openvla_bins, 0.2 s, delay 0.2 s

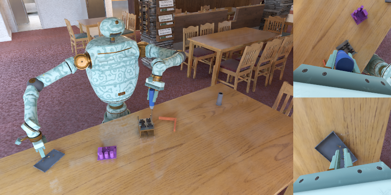R -609 332 1176, 2 86 52, -60 -40 69, 12. L 30 10 1240, -20 94 26, -77 -32 55, 32. Base. Camera 930, -2 -85 -52

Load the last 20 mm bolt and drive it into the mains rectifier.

130 129 131 123 127 134 22 128 128 128 128 128 128 0 128 128 128
